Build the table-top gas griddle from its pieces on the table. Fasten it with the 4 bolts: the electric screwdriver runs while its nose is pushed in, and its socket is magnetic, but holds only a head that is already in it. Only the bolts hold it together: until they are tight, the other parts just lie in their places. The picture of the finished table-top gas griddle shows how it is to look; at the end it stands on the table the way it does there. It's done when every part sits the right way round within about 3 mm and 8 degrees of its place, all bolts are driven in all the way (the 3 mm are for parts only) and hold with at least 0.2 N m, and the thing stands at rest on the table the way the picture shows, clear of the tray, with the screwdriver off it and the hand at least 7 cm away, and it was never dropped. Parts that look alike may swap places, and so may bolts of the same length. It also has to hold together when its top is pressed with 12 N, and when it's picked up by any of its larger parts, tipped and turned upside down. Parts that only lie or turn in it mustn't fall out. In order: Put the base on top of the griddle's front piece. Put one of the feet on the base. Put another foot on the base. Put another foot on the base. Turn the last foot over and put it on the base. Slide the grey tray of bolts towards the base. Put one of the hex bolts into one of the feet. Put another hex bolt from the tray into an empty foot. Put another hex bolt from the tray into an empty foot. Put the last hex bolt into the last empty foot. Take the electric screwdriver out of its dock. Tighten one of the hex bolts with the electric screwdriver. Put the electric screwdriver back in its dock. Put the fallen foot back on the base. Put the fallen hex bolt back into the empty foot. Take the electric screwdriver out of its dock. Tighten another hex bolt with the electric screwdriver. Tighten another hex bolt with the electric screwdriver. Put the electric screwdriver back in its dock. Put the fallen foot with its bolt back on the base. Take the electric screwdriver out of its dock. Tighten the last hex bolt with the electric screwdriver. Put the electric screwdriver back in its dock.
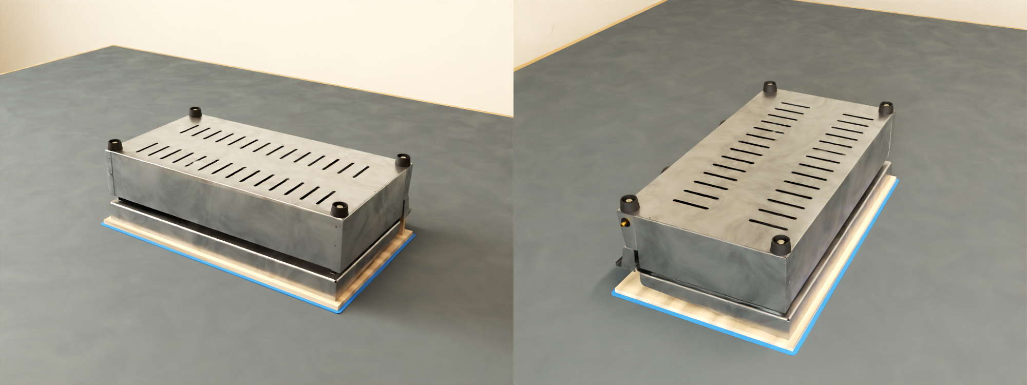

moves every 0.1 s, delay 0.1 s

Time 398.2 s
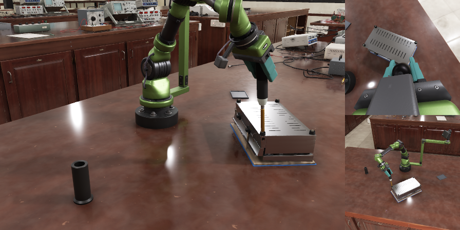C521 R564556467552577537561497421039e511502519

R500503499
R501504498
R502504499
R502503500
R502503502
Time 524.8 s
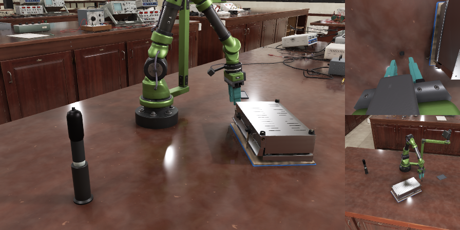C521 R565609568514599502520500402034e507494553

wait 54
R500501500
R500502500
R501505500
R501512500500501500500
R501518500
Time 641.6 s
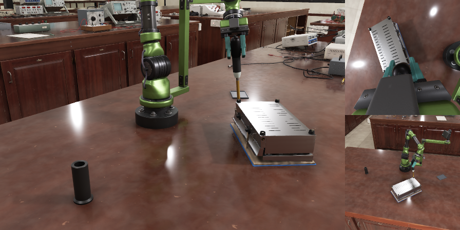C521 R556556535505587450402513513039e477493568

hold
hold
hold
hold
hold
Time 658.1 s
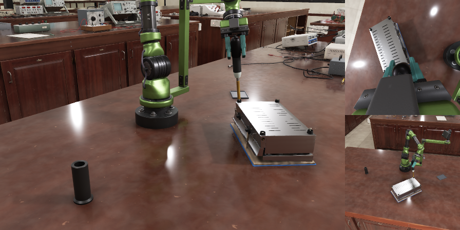C521 R556556535506587450402514513039e477493569

hold
R501498500
R501497499
hold
hold
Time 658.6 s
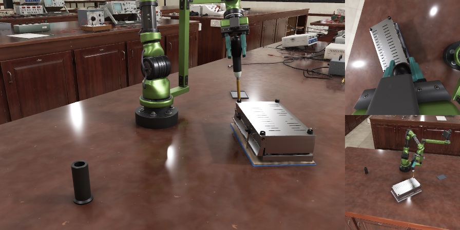C521 R556555535505587451402513513039e477493569

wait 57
R500498501
R501497501500500501500
R504496501499500503500
R507495502499500504500
R511495504500500505500
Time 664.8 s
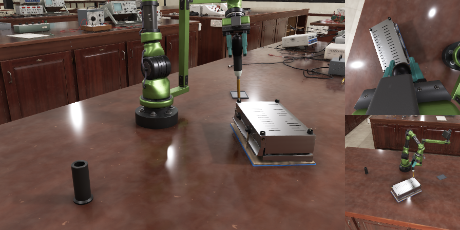C521 R558554535502586450401510513039e480492566

R513496507500500506500
R514498509499500506500
R514501510499500505500
R510504508500500503500
R505506504
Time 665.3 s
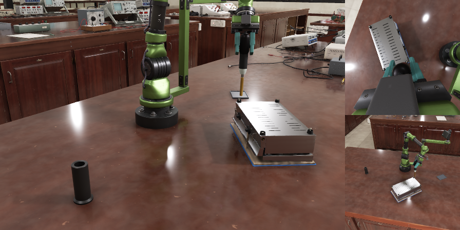C521 R564554540494586449401501513039e494491551

R502507501
R500507500
R500506500
R500504500
R500502500
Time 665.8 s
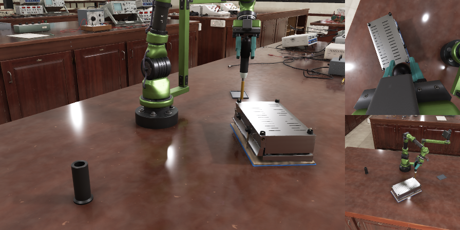C521 R565557540494586449401501513039e495491549

R500501500
hold
R499499499
hold
R500499500
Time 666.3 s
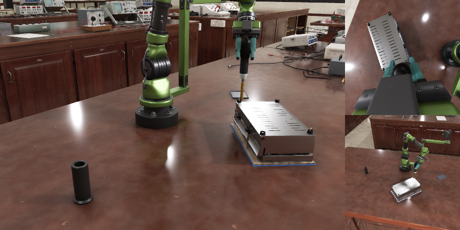C521 R565558539494586449401501513039e495491549

hold
hold
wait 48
R499500500
R498500499
hold
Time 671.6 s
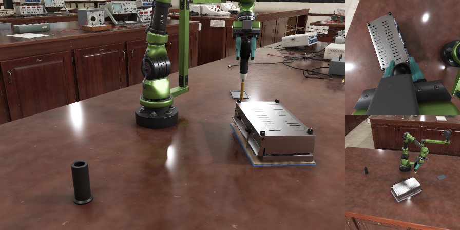C521 R564558539494586449401501513039e494491550

R499499499
R499499499
R499499499
R499499499
R499499499
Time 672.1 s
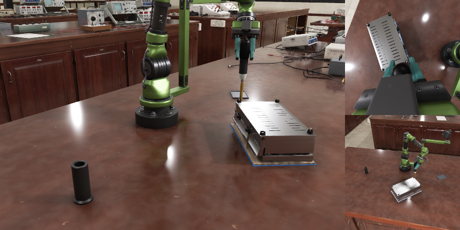C521 R564558539494586449401501513039e494491551

R499499499
hold
R499499499
hold
hold
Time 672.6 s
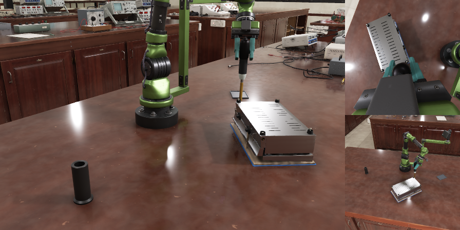C521 R563558538494586449401501513039e493491551

R499499500
hold
hold
R500500500
hold
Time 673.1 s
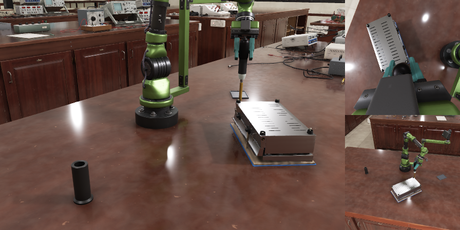C521 R563558538494586449401501513039e492491552

hold
hold
hold
hold
hold
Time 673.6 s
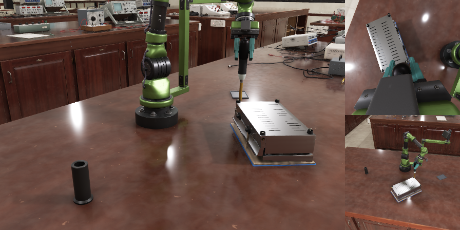C521 R563558538494586449401501513039e493491552

hold
hold
hold
hold
hold
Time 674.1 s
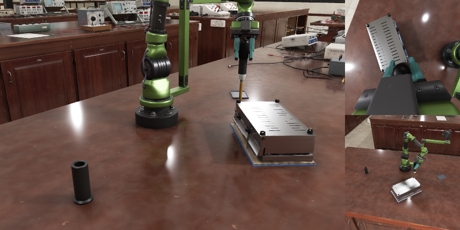C521 R563558538494586449401501513039e493491552

hold
R500499500
hold
hold
hold
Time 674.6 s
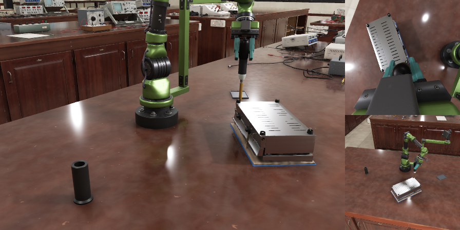C521 R563558538494586449401501513039e492491552

hold
hold
hold
hold
hold
